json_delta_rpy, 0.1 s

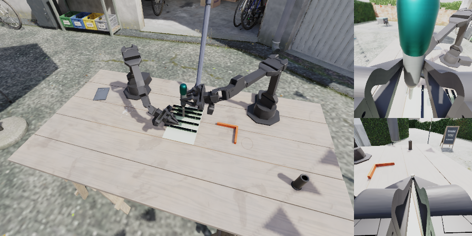R 425 -24 909, 20 93 -30, 98 -19 6, 2. L 409 6 1089, 12 -96 -26, -99 -12 0, 29. Camera 1066 196 1683, -64 -22 -73, -29 96 -3

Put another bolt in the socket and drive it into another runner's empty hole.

{"right": {"position": {"x": -5.8, "y": 6.5, "z": 2.6}, "rotation": {"roll": 0.3, "pitch": 1.0, "yaw": 0.2}, "grip": 0.00}, "left": {"grip": 0.29}}
